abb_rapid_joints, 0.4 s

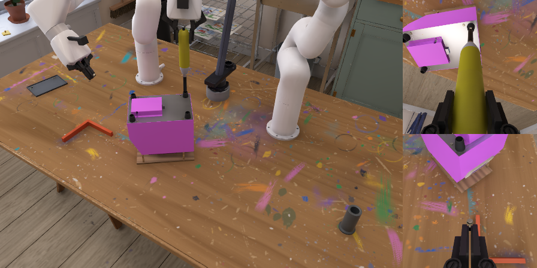R joints -50 -15 30 135 49 83 -129, 425 -280 239, 0 71 -71, 100 0 0, 2. L joints 58 -20 3 108 -15 91 -90, 295 42 415, 25 13 -96, -50 87 -1, 33. Camera 1132 648 928, -63 -41 -66, -55 84 1
T_ROB_R: MoveAbsJ [-49.9,-14.9,30.1,135.1,48.6,83.0,-129.2], vmax, fine, tool0;
T_ROB_R: g_MoveTo 1.7;
T_ROB_L: MoveAbsJ [57.8,-20.4,2.8,108.2,-14.9,91.2,-90.1], vmax, fine, tool0;
T_ROB_L: g_MoveTo 33.2;

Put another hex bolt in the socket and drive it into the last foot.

T_ROB_R: g_MoveTo 0.0;
T_ROB_L: MoveAbsJ [58.0,-20.0,-1.6,104.5,-11.0,82.0,-98.8], vmax, fine, tool0;
T_ROB_L: g_MoveTo 0.0;
